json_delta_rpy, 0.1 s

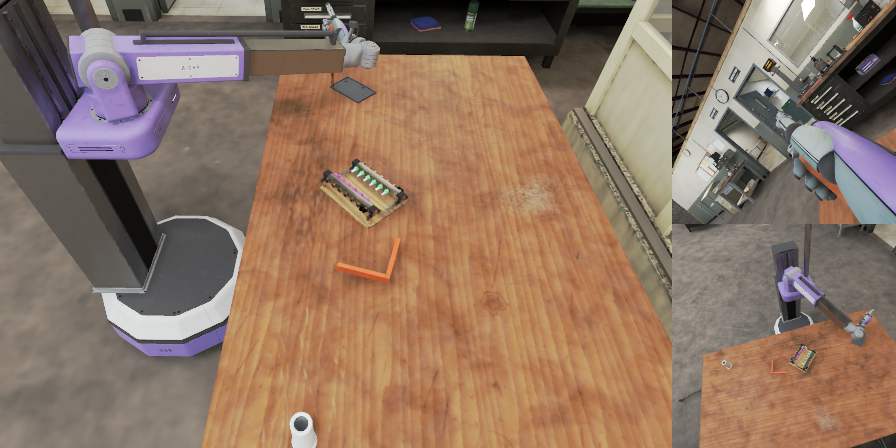R 554 452 982, -98 19 2, 19 98 5, 0, tips 65 95 80, 22 31 66, 5 29 67, -11 29 68, -28 37 72. Base. Camera 653 -1021 1655, -1 66 -75, 100 2 0

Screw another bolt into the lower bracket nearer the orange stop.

{"arm": {"position": {"x": 6.7, "y": 7.0, "z": 0.4}, "rotation": {"roll": -1.4, "pitch": 1.3, "yaw": -3.0}}}
